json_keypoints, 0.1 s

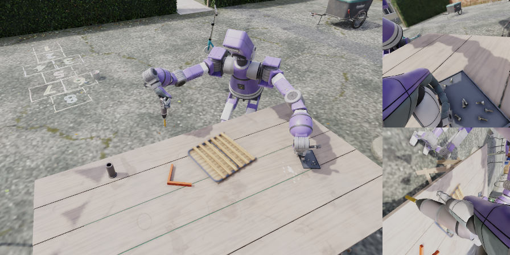R 670 -306 222, 72 27 -64, -61 68 -41, 0, tips 70 93 79, 21 42 88, 5 40 76, -13 43 49. L 497 514 13, -1 31 -95, 95 28 9, 0, tips 18 -40 106, 19 -53 108, 6 -44 65, -10 -42 58. Base. Camera 1641 343 1063, -69 -33 -64, -42 91 -1
{"right": {"points": [582.8, -338.3, 298.3, 675.8, -312.6, 226.2, 663.5, -299.1, 218.0], "thumb": [70.1, 93.1, 78.9], "index": [21.1, 41.6, 88.2], "middle": [5.1, 39.5, 75.6], "ring": [-13.0, 43.2, 48.8]}, "left": {"points": [497.4, 476.5, 126.9, 506.3, 517.1, 13.9, 487.2, 511.4, 12.1], "thumb": [17.9, -40.3, 105.9], "index": [18.9, -53.4, 107.5], "middle": [6.4, -44.1, 65.0], "ring": [-9.9, -42.2, 57.6]}, "base": [0.0, 0.0, 0.000]}

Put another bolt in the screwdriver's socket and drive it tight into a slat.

{"right": {"points": [582.4, -337.9, 300.0, 675.0, -312.5, 227.3, 662.7, -299.0, 219.1], "thumb": [64.6, 95.4, 80.7], "index": [21.2, 40.2, 82.5], "middle": [5.0, 41.1, 69.3], "ring": [-13.1, 45.3, 46.4]}, "left": {"points": [497.5, 477.5, 142.9, 506.3, 518.1, 29.9, 487.2, 512.4, 28.1], "thumb": [18.0, -42.3, 104.7], "index": [19.6, -51.2, 105.8], "middle": [6.4, -44.3, 66.4], "ring": [-9.9, -42.1, 59.6]}, "base": [0.1, 0.0, 0.000]}
